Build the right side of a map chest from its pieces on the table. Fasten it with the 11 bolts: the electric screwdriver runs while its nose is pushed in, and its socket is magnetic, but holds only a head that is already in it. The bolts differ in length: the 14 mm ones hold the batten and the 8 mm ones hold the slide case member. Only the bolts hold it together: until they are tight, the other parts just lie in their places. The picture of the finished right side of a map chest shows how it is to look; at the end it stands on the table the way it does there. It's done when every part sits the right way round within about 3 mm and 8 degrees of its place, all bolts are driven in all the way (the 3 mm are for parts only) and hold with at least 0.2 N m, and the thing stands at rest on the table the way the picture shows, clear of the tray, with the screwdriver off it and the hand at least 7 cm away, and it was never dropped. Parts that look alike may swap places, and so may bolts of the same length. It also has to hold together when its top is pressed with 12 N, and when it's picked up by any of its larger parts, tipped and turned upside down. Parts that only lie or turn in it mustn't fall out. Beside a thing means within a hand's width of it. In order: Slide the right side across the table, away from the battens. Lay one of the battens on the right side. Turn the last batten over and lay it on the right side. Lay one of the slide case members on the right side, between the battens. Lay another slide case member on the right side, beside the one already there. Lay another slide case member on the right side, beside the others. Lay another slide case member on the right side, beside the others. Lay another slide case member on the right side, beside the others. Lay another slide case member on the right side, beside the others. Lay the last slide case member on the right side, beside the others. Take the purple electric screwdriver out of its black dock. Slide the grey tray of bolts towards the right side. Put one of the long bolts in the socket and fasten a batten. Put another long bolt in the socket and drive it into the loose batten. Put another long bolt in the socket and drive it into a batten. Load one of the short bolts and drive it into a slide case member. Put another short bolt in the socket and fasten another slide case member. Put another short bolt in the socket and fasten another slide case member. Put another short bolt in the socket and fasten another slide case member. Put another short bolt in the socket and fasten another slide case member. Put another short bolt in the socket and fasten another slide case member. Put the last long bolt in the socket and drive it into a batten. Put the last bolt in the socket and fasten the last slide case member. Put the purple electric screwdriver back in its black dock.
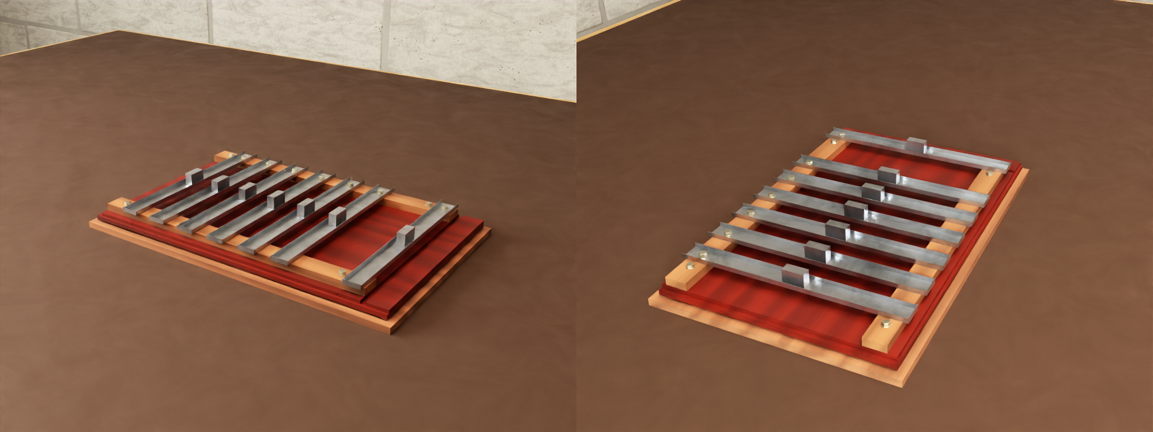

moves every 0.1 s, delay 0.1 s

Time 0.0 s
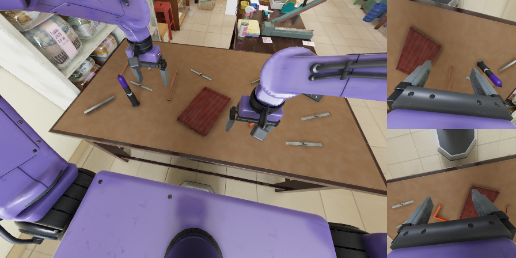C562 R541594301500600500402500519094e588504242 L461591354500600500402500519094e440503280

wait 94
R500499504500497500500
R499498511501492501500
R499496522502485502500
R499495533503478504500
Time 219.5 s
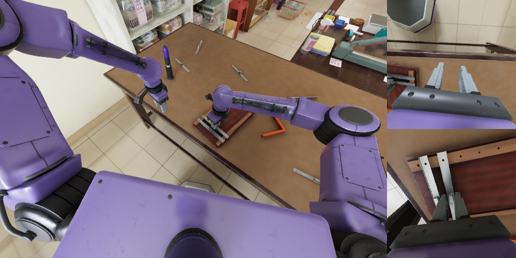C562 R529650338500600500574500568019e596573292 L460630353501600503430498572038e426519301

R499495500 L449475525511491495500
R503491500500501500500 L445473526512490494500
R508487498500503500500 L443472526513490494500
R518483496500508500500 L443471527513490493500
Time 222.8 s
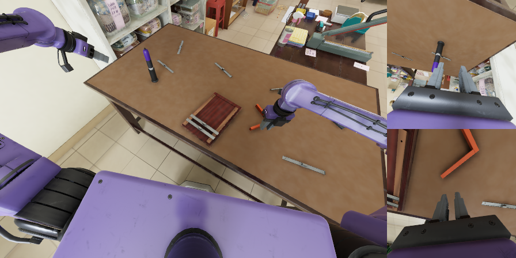C562 R583632325500600500600500491019e629563256 L398593395525579556409500541038e391528284

R514500488499504500500 L524499512500504500500e512498514 B500500435
R513500489 L523499511501504500500 B500500430
R512500489500503500500 L521500510 B500500426
R510500490500503500500 L519499509501503500500 B500500422
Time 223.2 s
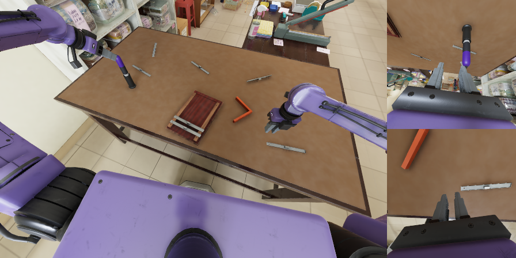C562 R587632321500600500599500487019e631563250 L406593399528579554411500545038e394528288

R509500490500503500500 L517499508500503500500 B500500419
R508500492500503500500 L516499507 B500500415
R508500492 L514500506500502500500 B500500413
R507500493500502500500 L512500505500502500500 B500500411
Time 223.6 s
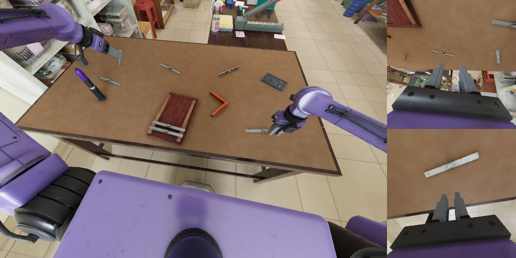C562 R590632318500600500599500484019e632564246 L412593402529579554412500548038e397528292

R505500494 L509499504 B500500410
R504499496 L507499503 B500500409
R502499497500501500500 L505500502 B500500410
B500500411
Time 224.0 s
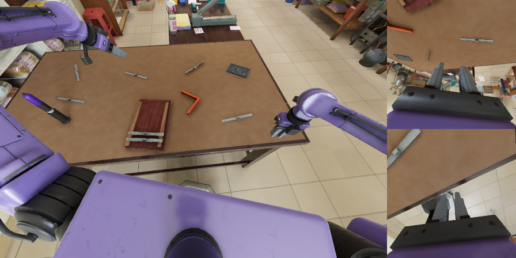C562 R592632316500600500598500482019e632565243 L415593404530579553413500550038e398529294

R500500500 L500499499 B500500412
R499500501 L498499498 B500500413
R498500502500499500500 L496499497 B500500416
R496500503 L493500497500499500500 B500500419
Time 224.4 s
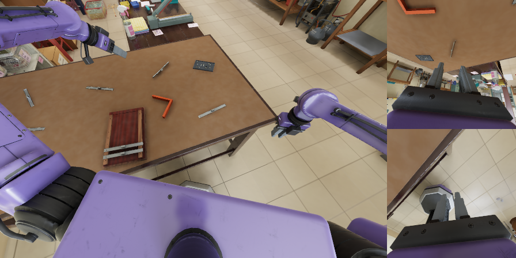C562 R593632316500600500598500481019e633565243 L416593404530579553413500550038e398528294

R495500505500498500500 L490500496 B500500423
R493499506500498500500 L488500494500498500500 B500500427
R492499507500498500500 L486500493500498500500 B500500432
R491499508500497500500 L484500492500497500500 B500500437
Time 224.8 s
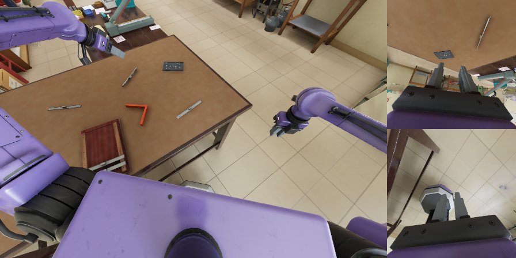C562 R591632317500600500599500483019e632564245 L413593403530579553413500549038e397528292

R490500509500497500500e497501512 L482500491500497500500 B500500443
R490500509500497500500 L480500490500497500500 B500500448
R489500510500497500500 L479500489500497500500 B500500455
R488500511500497500500 L478500489500497500500 B500500461
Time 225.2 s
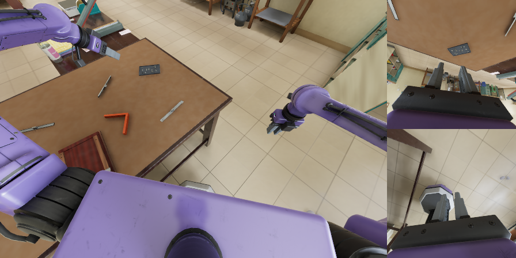C562 R588632320499600500599501486019e631564249 L408593400528579554411500546038e395528289

R486500512500496500500 L476500487500496500500 B500500468
R485500512500496500500 L475500487500496500500 B500500475
R484499512500495500500 L474500486500496500500 B500500483
R484499512500496500500 L474500485500496500500 B500500490
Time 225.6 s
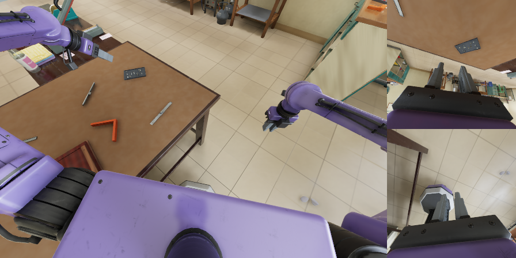C562 R584632324500600500599500490019e629563254 L401593396526579556409500543038e392528285

R484499513501496500500 L474501484500495500500
R485500512501496500500 L476500485
R488500510 L480500487500496500500
R491500506500497500500 L486500490
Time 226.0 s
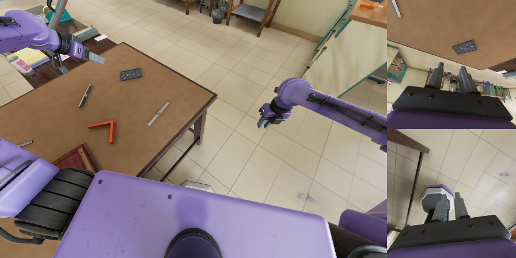C562 R579632328500600500600500495019e627562260 L392593391523579557408500538038e389527280

R495500503
L497500498
R500500501500500500500
hold
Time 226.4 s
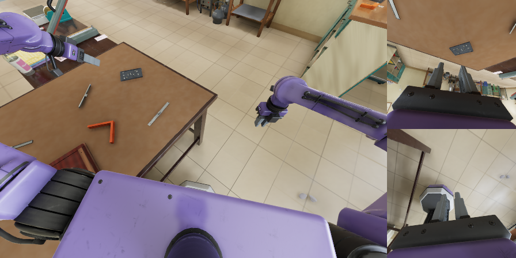C562 R577632330500600500600500497019e625562263 L389593389522579557407500536038e388527278

R500500500
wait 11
L497503498
L493508497500498500500
L484516493500497500500
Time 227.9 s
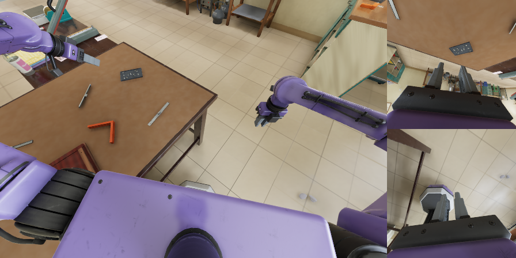C562 R577632330500600500600500497019e625562263 L389593389522579557407500536038e388527278

L474524489499495500500e497502497
L463531483499493500500e498501498
L453537478499491500500e498501498
L448540476499490501500e495506498
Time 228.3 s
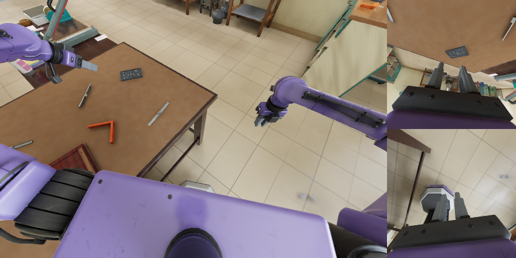C562 R577632330500600500600500497019e625562263 L382600386519579558405500532038e387528277

L446541475499490501500e491511498
L446541476500490501500e491514500
L447542477500490500500e491515503
L447543477500490500500e492517507
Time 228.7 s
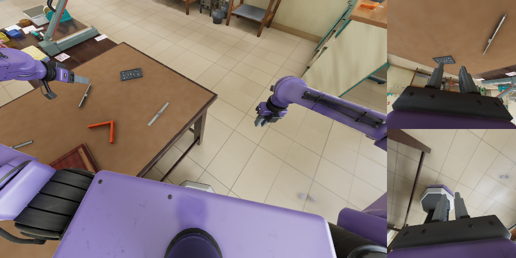C562 R577632330500600500600500497019e625562263 L365613378513580559402500521038e384531276

L448544476500490500500e492519508
L448544477500489501500e492522510
L449543478500489501500e491526510
L451539480501490501500e490528508
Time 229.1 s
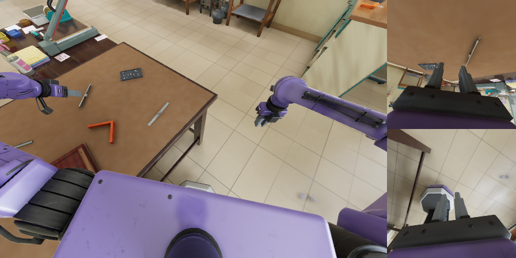C562 R577632330500600500600500497019e625562263 L348627371507580560401500511038e382537278

L455535481501491500500
L464528485501493500500
L475520489501495500500
L486512493
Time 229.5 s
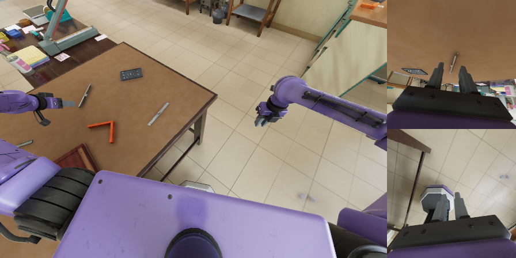C562 R577632330500600500600500497019e625562263 L333639364500579561400500500038e378547280

L494506497500498501500
L498502499
hold
hold
